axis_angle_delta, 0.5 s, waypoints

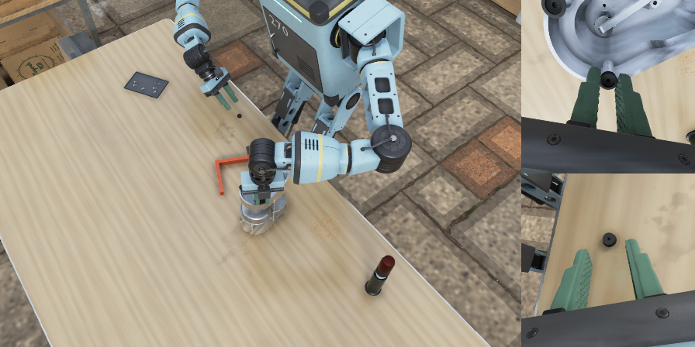R 265 -111 53, -23 63 -74, 94 33 -1, 34. L 472 356 197, 0 0 -100, -86 50 0, 16. Base. Camera 878 887 1327, -33 -44 -83, -80 60 0

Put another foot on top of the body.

right position: 0.0 0.0 0.0
left position: 0.0 0.0 0.0; rotation: 0.65 0.75 0.17 0.2; gripper: 2.8
base: 0.0 0.0 0.0
